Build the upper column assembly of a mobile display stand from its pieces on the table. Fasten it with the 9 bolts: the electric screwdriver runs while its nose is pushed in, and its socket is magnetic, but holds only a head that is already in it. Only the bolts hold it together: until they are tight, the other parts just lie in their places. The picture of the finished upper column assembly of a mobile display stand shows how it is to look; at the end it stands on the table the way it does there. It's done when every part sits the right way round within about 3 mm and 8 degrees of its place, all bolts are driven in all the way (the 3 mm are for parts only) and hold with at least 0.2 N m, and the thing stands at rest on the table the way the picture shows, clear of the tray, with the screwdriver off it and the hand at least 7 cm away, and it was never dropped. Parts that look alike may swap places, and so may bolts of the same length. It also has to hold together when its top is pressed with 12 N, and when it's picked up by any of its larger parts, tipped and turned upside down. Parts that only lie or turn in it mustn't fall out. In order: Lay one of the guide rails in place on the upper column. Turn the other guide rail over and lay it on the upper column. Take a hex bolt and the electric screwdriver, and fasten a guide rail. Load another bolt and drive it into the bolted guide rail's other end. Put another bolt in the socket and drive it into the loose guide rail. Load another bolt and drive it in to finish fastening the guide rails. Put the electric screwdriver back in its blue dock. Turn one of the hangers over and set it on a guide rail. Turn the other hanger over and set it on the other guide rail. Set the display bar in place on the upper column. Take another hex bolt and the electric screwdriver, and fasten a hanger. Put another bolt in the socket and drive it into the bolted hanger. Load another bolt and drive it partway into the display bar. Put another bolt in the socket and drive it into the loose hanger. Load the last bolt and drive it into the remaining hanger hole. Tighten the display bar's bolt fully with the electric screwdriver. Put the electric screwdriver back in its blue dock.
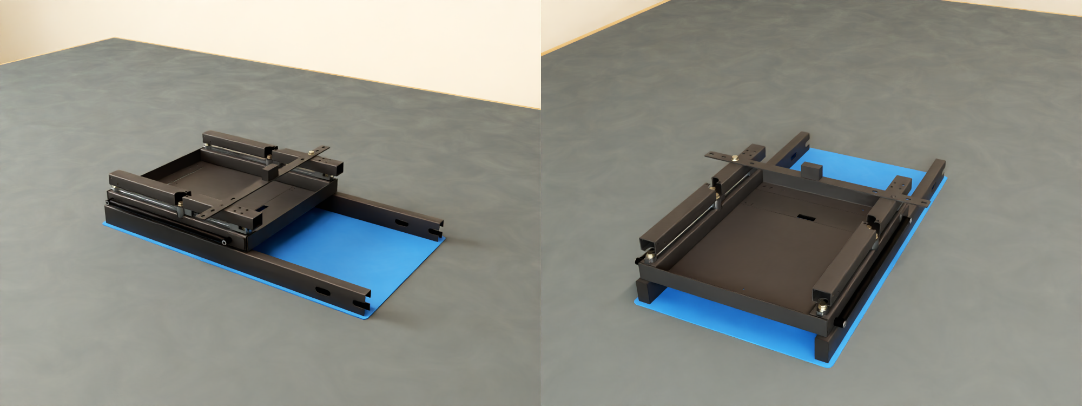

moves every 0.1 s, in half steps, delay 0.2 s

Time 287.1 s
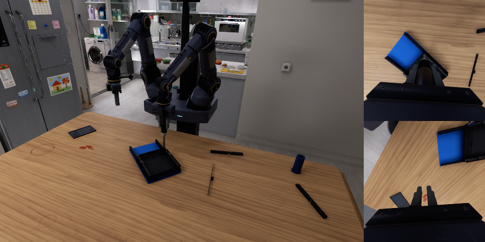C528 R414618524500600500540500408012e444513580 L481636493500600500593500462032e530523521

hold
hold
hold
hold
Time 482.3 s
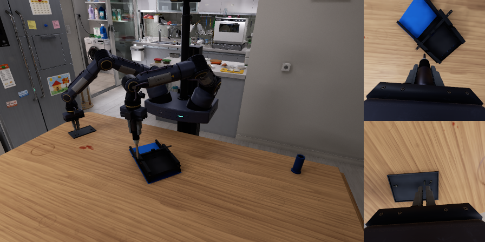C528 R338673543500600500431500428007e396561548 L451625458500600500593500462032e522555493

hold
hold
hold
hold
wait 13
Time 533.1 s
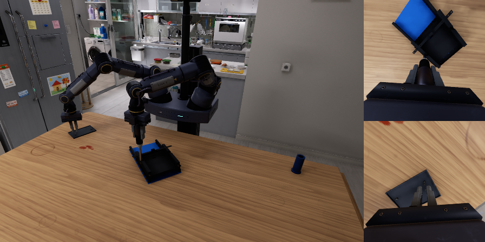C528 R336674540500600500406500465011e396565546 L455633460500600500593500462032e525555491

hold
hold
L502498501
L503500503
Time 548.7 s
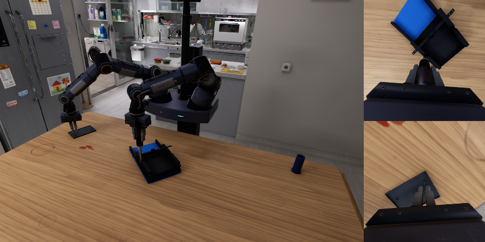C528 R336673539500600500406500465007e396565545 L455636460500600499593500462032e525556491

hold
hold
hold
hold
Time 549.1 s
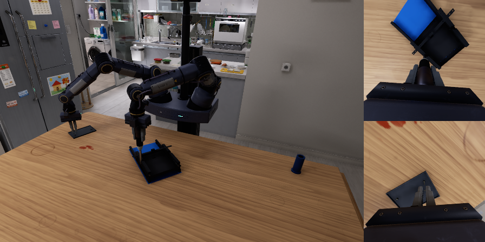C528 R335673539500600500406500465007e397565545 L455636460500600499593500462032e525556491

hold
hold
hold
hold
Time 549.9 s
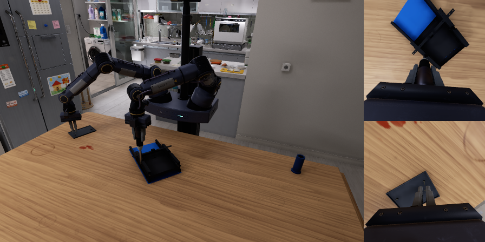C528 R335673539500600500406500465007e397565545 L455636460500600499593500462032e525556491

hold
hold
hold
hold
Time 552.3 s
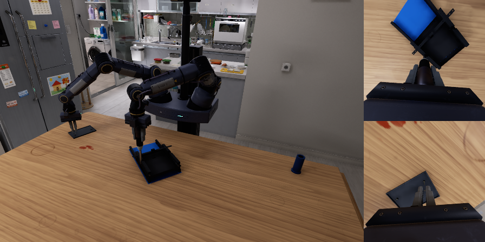C528 R335673539500600500406500465007e397565545 L455636460500600499593500462032e525556491

hold
hold
R502500501
R502504501
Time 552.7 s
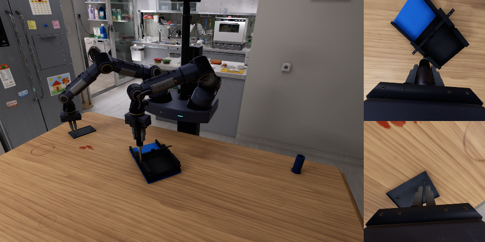C528 R335673539500600500406500465007e397565545 L455636460500600499593500462032e525556491

R502510501
R502516499
R500520500
R500520500
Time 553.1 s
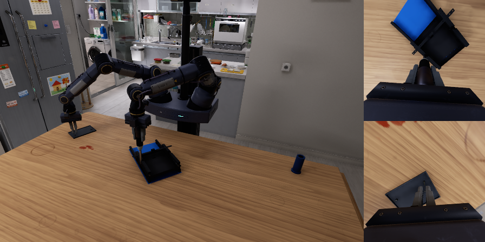C528 R336674539500600500406500465007e396565545 L455636460500600499593500462032e525556491

R500516500
R500508500
R502502501
R502500501
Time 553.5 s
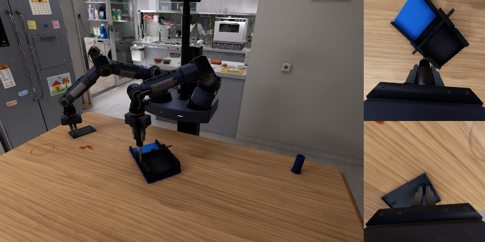C528 R335679539500600500406500465007e395569545 L455636460500600499593500462032e525556491

R502500499498500501493
R502498499
hold
hold
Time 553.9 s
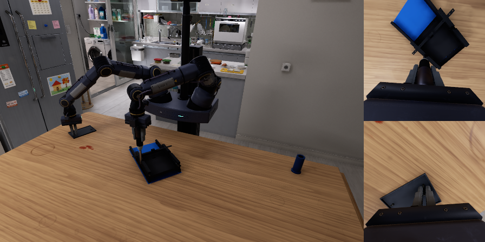C528 R335679539500600500406500465007e395569545 L455636460500600499593500462032e525556491

hold
hold
hold
hold
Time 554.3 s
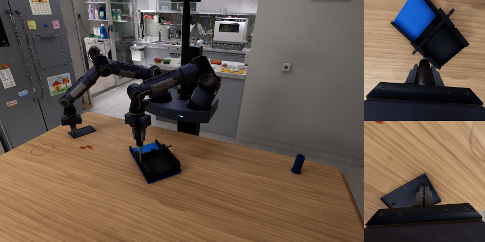C528 R335679539500600500406500465002e395569545 L455636460500600499593500462032e525556491

hold
hold
hold
hold
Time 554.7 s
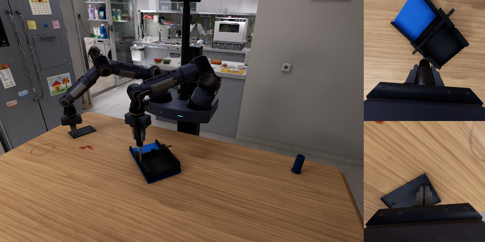C528 R335679539500600500406500465002e395569545 L455636460500600499593500462032e525556491

hold
hold
hold
hold
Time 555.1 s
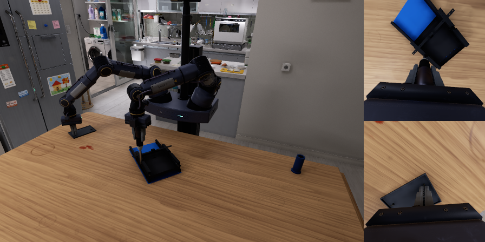C528 R335679539500600500406500465002e395569545 L455636460500600499593500462032e525556491

hold
hold
hold
hold
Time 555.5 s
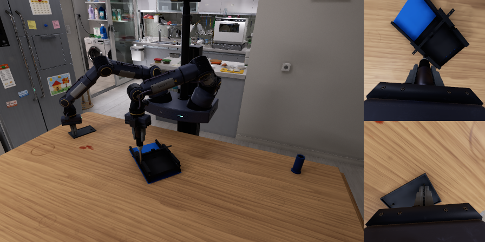C528 R335679539500600500406500465002e395569545 L455636460500600499593500462032e525556491

hold
hold
hold
hold
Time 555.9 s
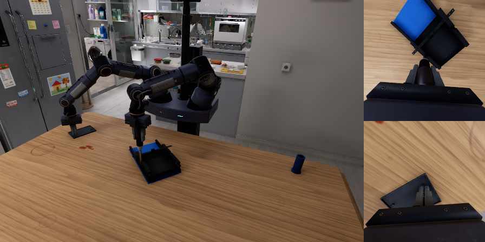C528 R335679539500600500406500465002e395569545 L455636460500600499593500462032e525556491

hold
hold
hold
hold
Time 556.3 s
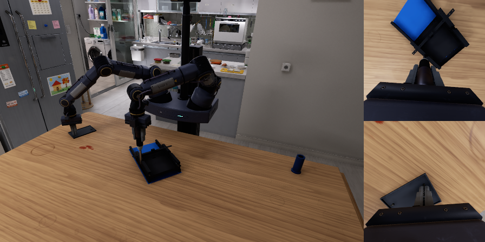C528 R335679539500600500406500465002e395569545 L455636460500600499593500462032e525556491

hold
hold
R502496501500500500509
R502486499
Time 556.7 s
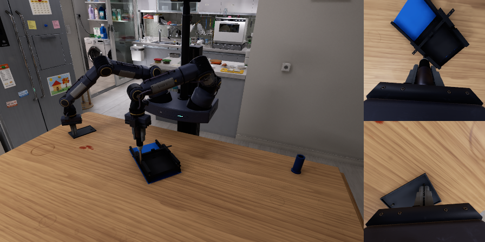C528 R335679539500600500406500465002e395569545 L455636460500600499593500462032e525556491

R501474498
R509460495499498498500
R525452493496496493500
R551458484489490484500
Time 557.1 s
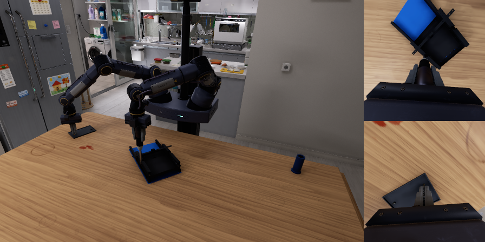C528 R335676538500600499406500465002e395567545 L455636460500600499593500462032e525556491

R575466473485486477509
R592478466481482470500
R604482463478478467500e502476514
R608486462478478467500
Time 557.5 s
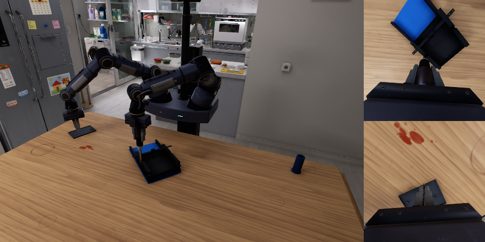C528 R349668533516598491411510456002e398557549 L455636460500600499593500462032e525556491

R613486458476478465500
R613484460476478465500
R610484463476478465500
R608484464478480467500
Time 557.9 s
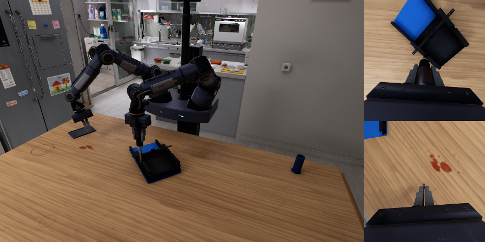C528 R372665525541589480423521440002e398553552 L455636460500600499593500462032e525556491

R604484463476480467500
R605480460472482466500
R604480463471486469500
R603480461467488470500e492516500
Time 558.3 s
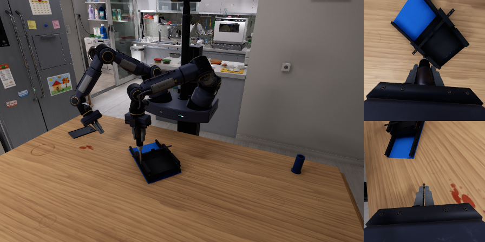C528 R393662517563573473439526425002e396554553 L455636460500600499593500462032e525556491

R603480461465488470500
R604480463465490470500
R606478464467490470500
R601478466467490472500
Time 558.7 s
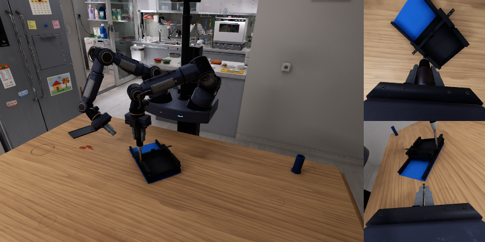C528 R412658510577553465449519416002e395556553 L455636460500600499593500462032e525556491

R599478468467490472500
R594478472467492472500
R588480473470492475500
R567484479478494481500
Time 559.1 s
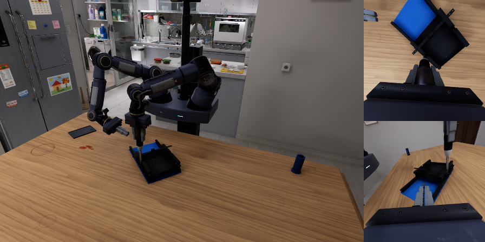C528 R433654503588527462458508409002e392564552 L455636460500600499593500462032e525556491

R545490483486496487500
R519496493492498494500
R508498500
Re505498495
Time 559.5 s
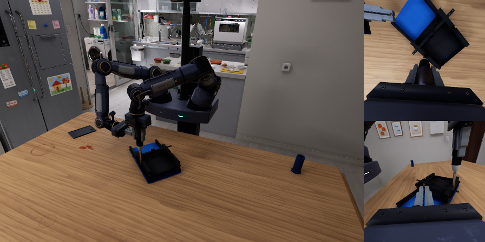C528 R445651498592510463463500407002e391571549 L455636460500600499593500462032e525556491

hold
hold
hold
hold
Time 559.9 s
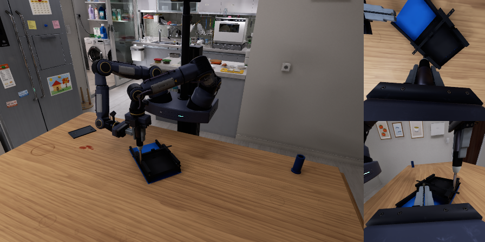C528 R445651498592509463463499407002e391572548 L455636460500600499593500462032e525556491

hold
hold
hold
hold
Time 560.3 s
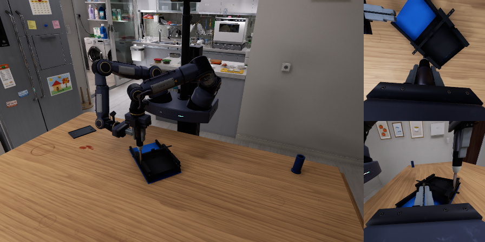C528 R445651498592509463463499407002e391572548 L455636460500600499593500462032e525556491

L503502503
L501494504
L501480504
L501466502
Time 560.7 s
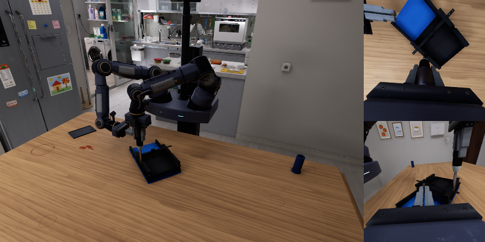C528 R445651498592509463463499407002e391572548 L455635460500600499593500462032e525556491

L500448506
L497442513
L495444526
L491450544
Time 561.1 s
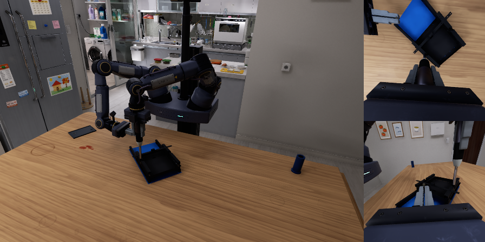C528 R445651498592509463463499407002e391572548 L454628461500600500593500462032e525553492

L489454563
L486456577e502470520
L488458582
L489460586
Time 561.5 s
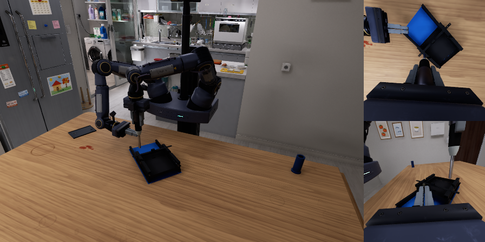C528 R445651498592509463463499407002e391572548 L452618471500600500593500462032e526547496

L490468582
L489478574
L492492560
L494502547
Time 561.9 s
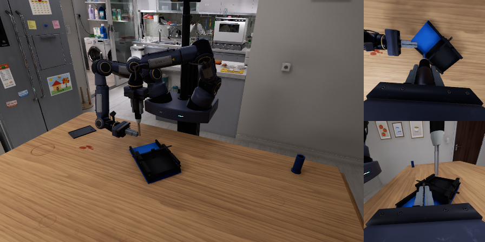C528 R445651498592509463463499407002e391572548 L449611489500600500593500462032e526539503

L497506534
L498506523
L499502513
hold
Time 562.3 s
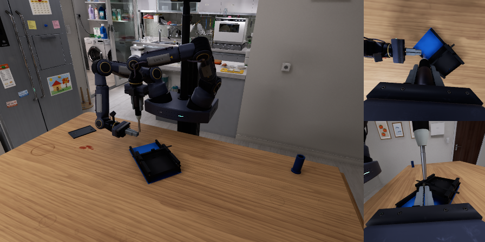C528 R445651498592509463463499407002e391572548 L448613497500600500593500462032e525537504

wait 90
L501496502
L495496504
L490496507
L486498508
